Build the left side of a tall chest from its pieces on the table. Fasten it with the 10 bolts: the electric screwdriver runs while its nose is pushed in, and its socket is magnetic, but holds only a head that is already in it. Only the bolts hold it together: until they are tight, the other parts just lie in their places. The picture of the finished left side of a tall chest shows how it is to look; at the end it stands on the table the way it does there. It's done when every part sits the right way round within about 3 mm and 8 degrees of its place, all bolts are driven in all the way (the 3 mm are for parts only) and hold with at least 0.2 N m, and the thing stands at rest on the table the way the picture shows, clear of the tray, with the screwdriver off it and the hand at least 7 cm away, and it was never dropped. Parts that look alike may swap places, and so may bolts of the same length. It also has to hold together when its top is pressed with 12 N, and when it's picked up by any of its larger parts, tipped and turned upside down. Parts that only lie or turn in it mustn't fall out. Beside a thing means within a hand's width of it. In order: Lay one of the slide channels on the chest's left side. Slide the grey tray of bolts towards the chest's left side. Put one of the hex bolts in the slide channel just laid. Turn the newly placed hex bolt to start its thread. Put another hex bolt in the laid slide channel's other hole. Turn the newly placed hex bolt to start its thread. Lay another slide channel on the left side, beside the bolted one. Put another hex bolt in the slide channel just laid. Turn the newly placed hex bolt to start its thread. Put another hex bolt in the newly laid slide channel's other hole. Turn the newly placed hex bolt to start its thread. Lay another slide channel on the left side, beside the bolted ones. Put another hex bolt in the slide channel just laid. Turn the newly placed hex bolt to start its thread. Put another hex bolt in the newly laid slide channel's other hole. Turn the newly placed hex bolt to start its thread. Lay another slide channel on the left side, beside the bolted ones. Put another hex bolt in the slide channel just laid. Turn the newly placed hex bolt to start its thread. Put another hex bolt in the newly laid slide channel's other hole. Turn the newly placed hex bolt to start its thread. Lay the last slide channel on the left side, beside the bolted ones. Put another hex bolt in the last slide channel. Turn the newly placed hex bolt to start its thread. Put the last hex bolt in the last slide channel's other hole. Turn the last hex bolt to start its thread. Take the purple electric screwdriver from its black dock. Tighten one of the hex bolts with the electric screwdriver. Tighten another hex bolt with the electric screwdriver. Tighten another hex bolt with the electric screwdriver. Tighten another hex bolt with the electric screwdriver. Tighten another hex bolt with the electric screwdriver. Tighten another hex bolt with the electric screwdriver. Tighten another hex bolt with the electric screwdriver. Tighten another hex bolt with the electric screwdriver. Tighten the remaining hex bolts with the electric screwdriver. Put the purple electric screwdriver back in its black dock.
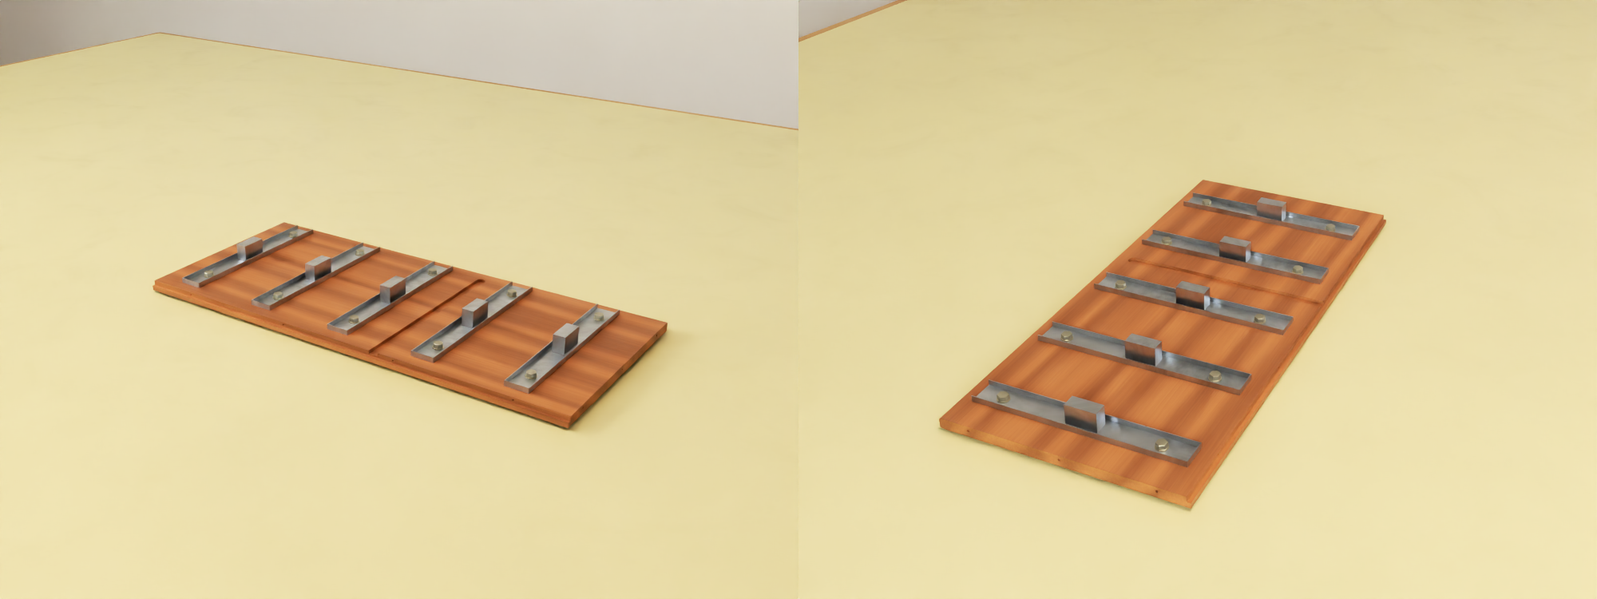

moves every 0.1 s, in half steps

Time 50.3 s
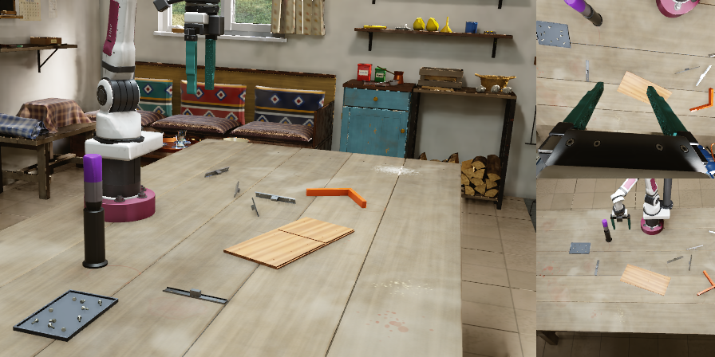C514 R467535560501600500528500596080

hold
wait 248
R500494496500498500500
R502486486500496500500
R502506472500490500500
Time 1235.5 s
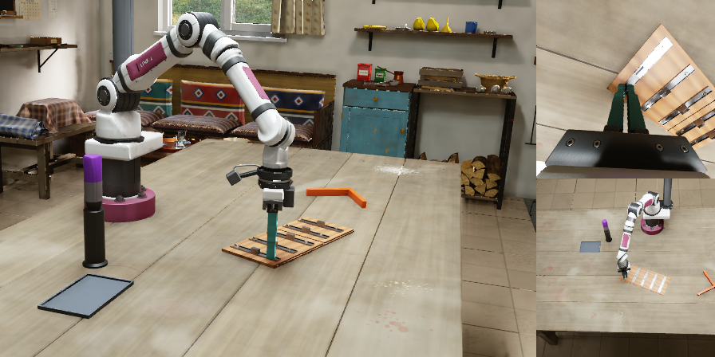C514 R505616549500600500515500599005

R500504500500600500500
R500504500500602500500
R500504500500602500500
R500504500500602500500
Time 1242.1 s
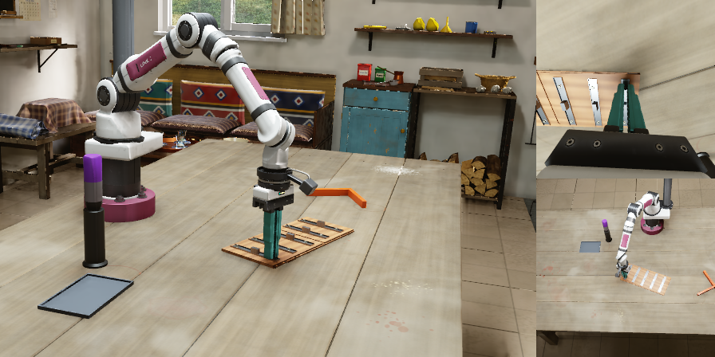C514 R505616550500600500433500426005

hold
hold
hold
hold
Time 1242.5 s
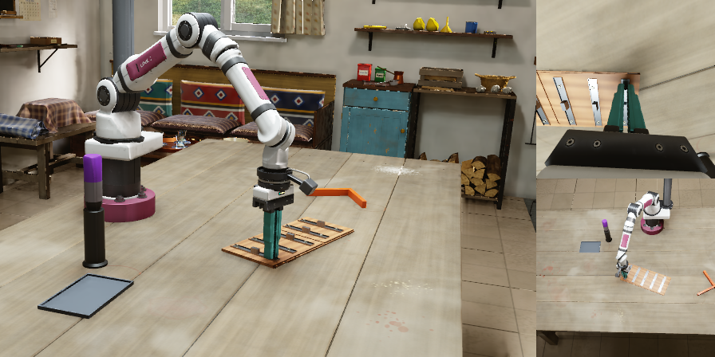C514 R505616550500600500433500426005

hold
hold
hold
hold
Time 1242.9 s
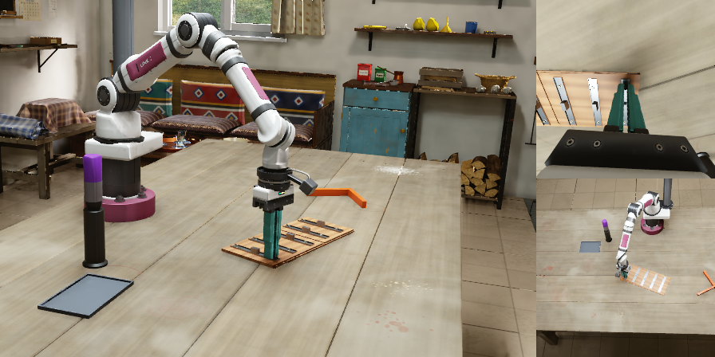C514 R505616550500600500433500426005

hold
hold
hold
hold
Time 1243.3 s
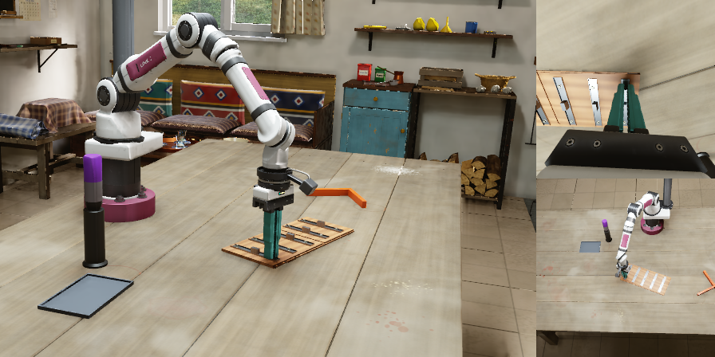C514 R505616550500600500433500426005

hold
hold
hold
hold
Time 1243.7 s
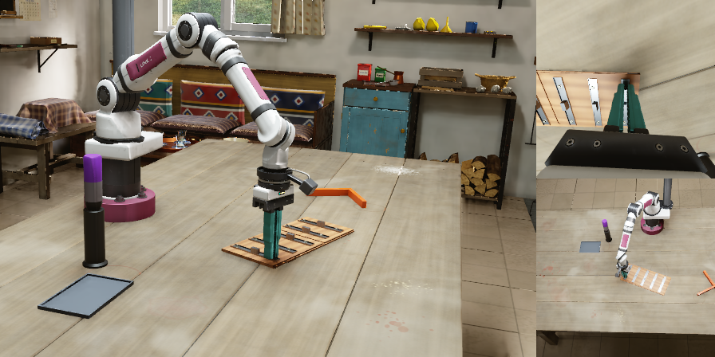C514 R505616550500600500433500426005

hold
hold
hold
hold
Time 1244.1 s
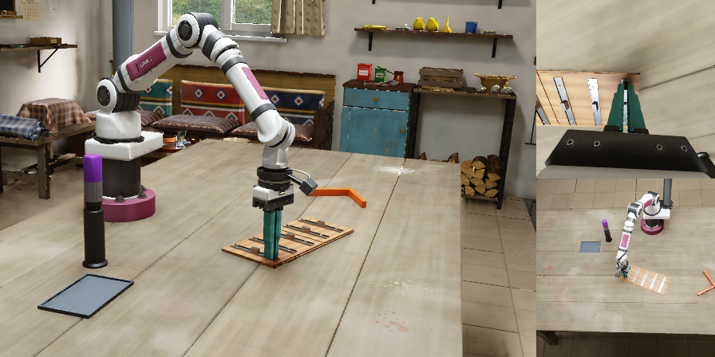C514 R505616550500600500433500426005

hold
hold
hold
hold
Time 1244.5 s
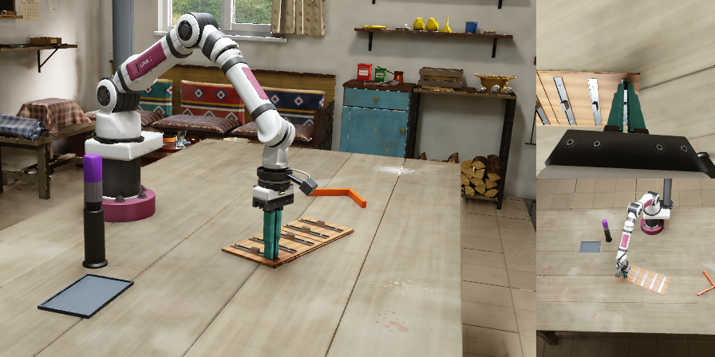C514 R505616550500600500433500426005

hold
hold
hold
hold
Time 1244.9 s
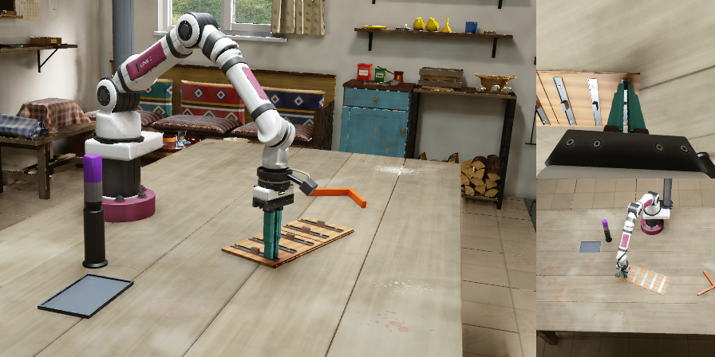C514 R505616550500600500433500426005

hold
hold
hold
hold
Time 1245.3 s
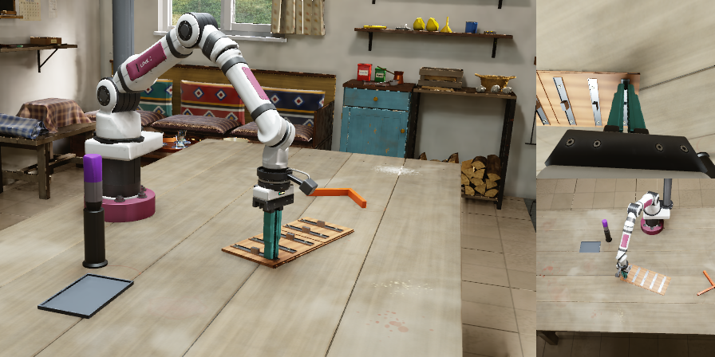C514 R505616550500600500433500426005

hold
hold
hold
hold
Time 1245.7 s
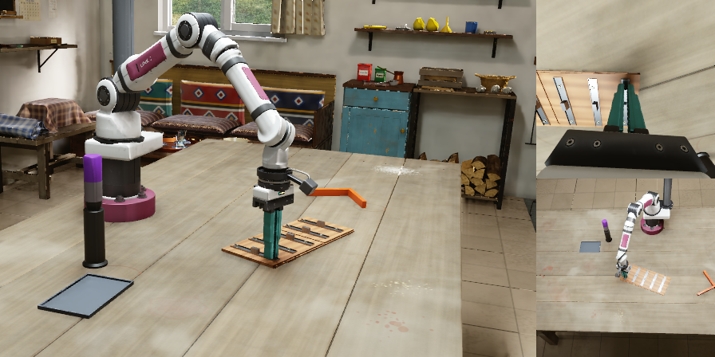C514 R505616550500600500433500426005

hold
hold
hold
hold
